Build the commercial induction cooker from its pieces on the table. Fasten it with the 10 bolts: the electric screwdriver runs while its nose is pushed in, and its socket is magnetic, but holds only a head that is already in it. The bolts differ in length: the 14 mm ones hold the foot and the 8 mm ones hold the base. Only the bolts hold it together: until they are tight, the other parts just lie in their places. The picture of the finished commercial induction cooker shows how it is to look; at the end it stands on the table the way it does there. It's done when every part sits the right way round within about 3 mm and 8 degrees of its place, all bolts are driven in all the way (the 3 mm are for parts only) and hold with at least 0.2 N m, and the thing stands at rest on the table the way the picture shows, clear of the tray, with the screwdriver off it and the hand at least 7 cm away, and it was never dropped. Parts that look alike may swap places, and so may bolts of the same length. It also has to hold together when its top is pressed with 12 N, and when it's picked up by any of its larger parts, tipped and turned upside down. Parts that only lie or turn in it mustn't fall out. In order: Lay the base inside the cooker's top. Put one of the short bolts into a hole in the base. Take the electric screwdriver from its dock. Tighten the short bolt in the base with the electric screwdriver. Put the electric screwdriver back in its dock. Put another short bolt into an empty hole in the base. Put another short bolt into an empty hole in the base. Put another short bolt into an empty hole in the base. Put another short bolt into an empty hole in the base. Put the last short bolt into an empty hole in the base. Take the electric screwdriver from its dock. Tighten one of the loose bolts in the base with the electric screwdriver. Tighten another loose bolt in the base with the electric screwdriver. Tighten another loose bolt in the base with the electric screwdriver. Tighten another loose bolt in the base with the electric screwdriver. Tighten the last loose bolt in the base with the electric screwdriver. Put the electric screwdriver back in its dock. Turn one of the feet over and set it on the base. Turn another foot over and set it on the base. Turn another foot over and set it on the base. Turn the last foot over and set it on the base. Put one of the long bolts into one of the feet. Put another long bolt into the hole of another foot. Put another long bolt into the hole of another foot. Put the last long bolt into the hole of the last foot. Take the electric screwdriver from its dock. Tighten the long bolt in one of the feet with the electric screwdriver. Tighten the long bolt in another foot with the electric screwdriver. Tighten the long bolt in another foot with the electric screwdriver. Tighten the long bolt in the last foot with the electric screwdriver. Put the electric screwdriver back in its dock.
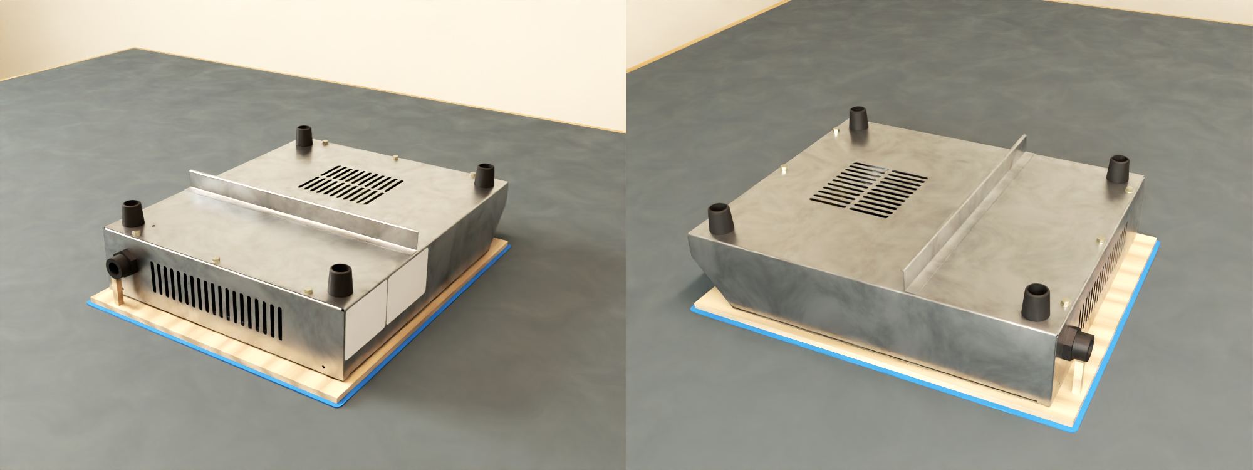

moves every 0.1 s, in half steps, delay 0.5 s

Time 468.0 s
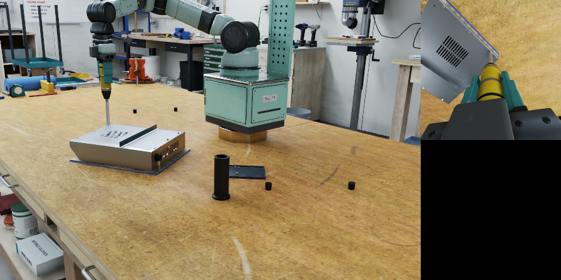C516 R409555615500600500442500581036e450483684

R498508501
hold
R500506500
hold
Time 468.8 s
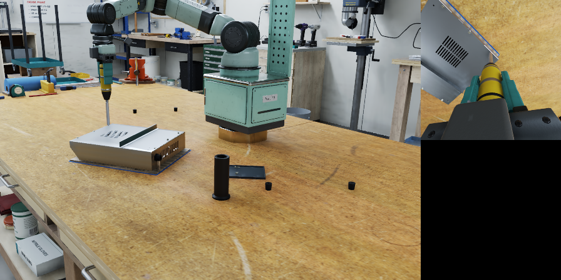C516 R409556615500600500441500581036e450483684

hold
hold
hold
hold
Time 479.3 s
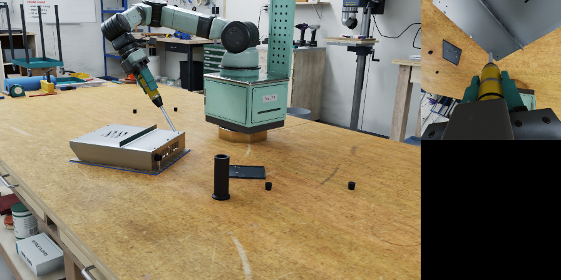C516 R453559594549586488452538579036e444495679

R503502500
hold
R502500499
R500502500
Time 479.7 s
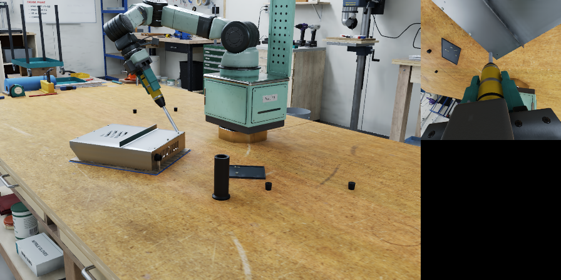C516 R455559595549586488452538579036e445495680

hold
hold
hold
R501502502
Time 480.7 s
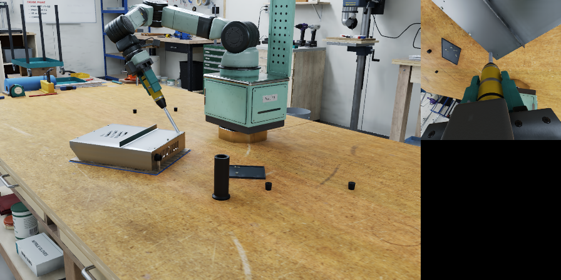C516 R456560595549586488452539579036e445496681

R503506500
hold
R504504502
R505504503
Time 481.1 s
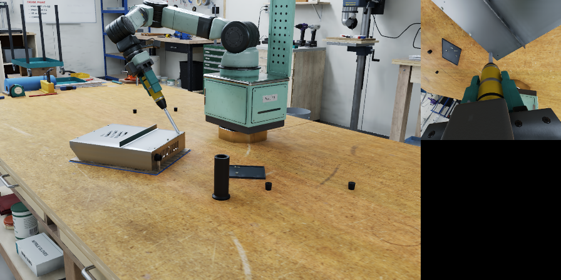C516 R456561595549586487452539579036e445496681

hold
R504502502
hold
R503500500
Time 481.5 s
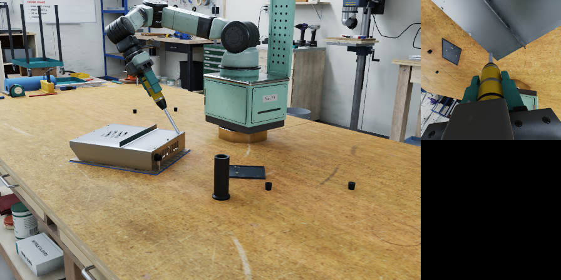C516 R456561595550586487452539579036e445496681

R503500500
hold
hold
hold
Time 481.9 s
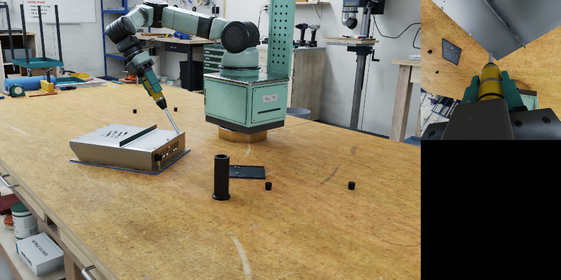C516 R456561595549586487452539579036e445496682

hold
hold
hold
hold
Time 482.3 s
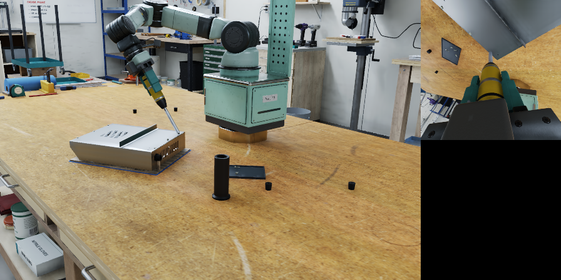C516 R456560595549586487452539579036e445496681

hold
hold
hold
hold
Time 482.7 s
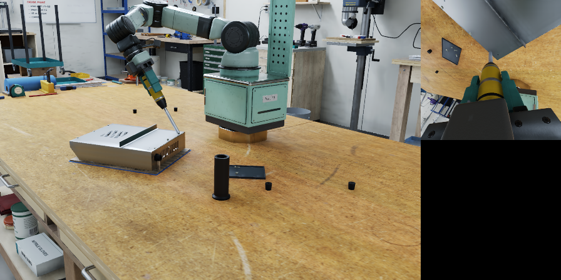C516 R456560595549586487452539579036e445496681

hold
hold
hold
hold
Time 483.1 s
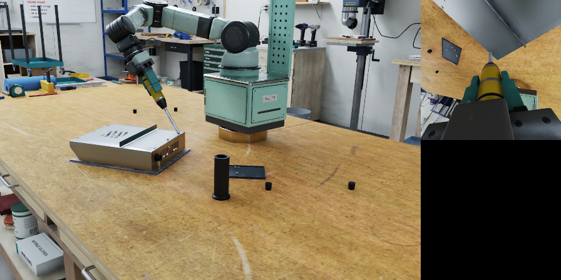C516 R456560595549586487452539579036e445496681

hold
hold
hold
hold
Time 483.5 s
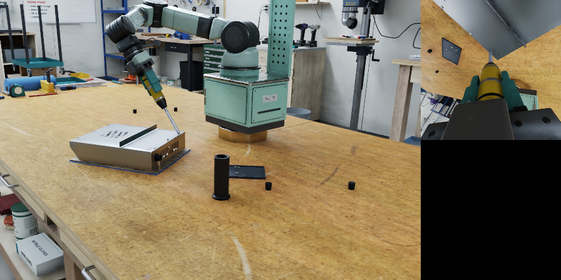C516 R456560595550586487452539579036e445496681

R501500502
R500498503
R497494502
R496490501
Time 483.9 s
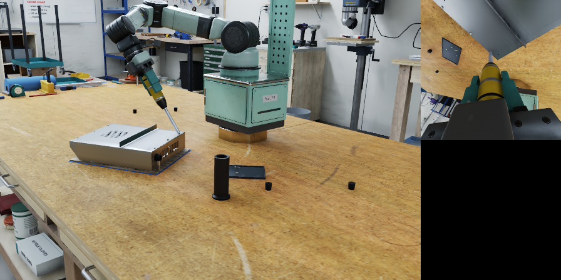C516 R456560595550586487452539579036e445496681

R496488501
R496488501
R497490500
R506494498
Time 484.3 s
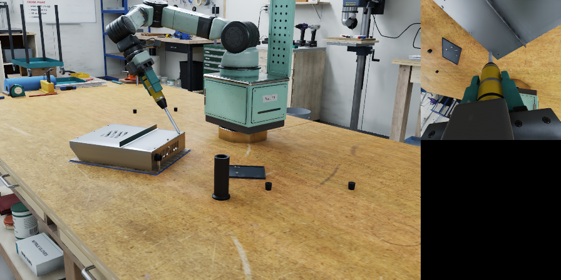C516 R456560595550586487452539579036e445496681

R513482495501500504500
R519452492501500512500
R527432486506500523500
R539438482510500535500
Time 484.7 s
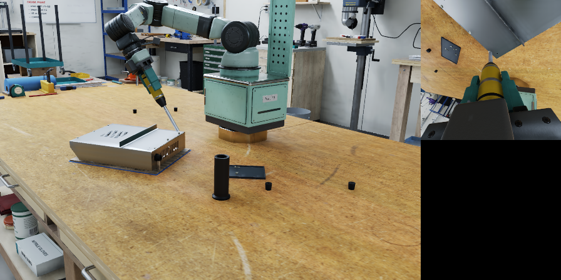C516 R456558595549586489452538579036e445495681

R550458479512500544500
R551482481510500545500
R546504484509500541500
R537520489507500532500
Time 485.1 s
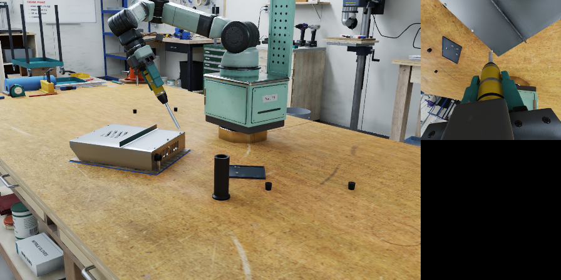C516 R458554594546588489450536579036e446490680

R525526493504500522500
R512524496
R505518496
R502506499500500500500
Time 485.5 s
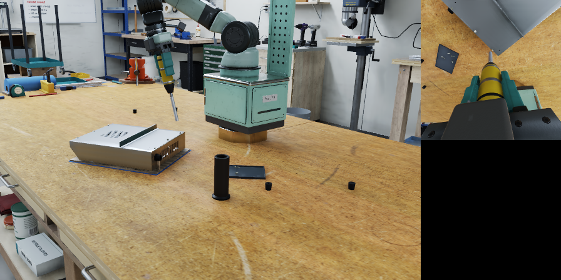C516 R467545590518598496443514581036e453469672

hold
hold
hold
hold
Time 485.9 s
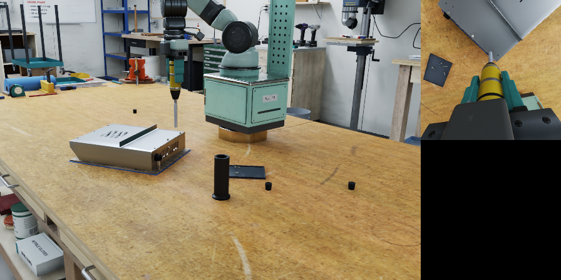C516 R473550589501600500442501581036e457460663

hold
R500498500501500502500
hold
hold
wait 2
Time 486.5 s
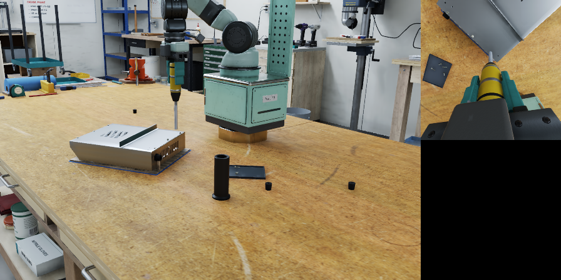C516 R473551589501600500442501581036e457461662

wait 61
R506500501
R512504503
R522506506
R528506506
R526504507
R516502505
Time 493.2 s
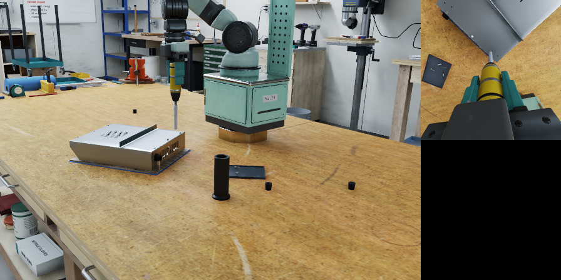C516 R473551589500600500442500581036e457460662

R510500503
hold
hold
hold
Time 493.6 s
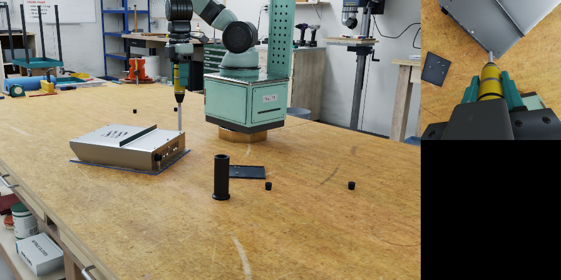C516 R477553590500600500442500581036e457459661

hold
hold
hold
R500502500
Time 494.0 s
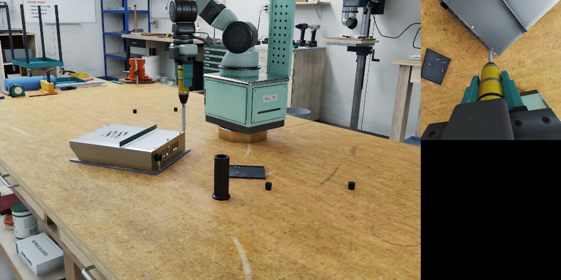C516 R479553590500600500442500581036e458459660

R500508500
R501512502
R501510502
R499504498
R496500498
R495500497
R496498498
R497498500
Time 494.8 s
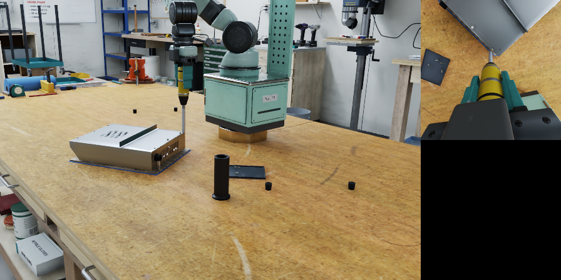C516 R480555590500600500442500581036e457459659

hold
R497498502
R498498504
R498498507
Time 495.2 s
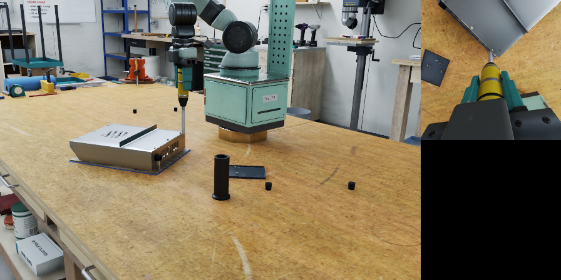C516 R479556590500600500442500581036e457460659

R499498508
R496498508
R497498505
R495498504
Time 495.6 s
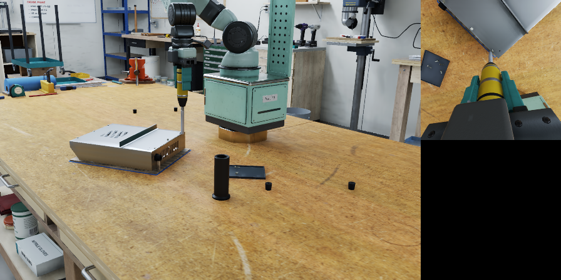C516 R478556590500600500442500581036e457460659

R495498504
R495498504
R497498502
R497498502
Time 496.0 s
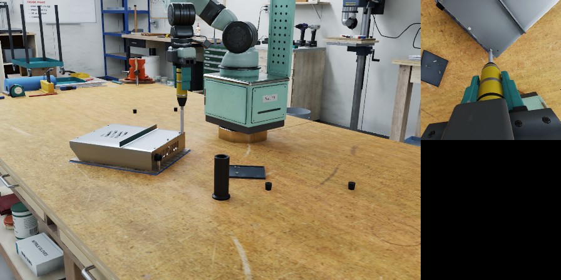C516 R478556592500600500442500581036e457460661

R497498502
hold
R498498501
hold
